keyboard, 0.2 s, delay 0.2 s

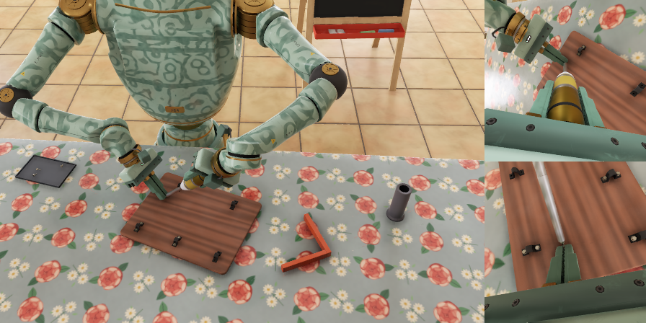R -233 987 857, 53 79 -30, -49 0 -87, 2. L -125 863 796, -58 75 32, 80 60 3, 37. Base. Camera 1012, -1 71 71, 100 1 0

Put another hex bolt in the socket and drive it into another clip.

R> x2 L> a1 f1 x10
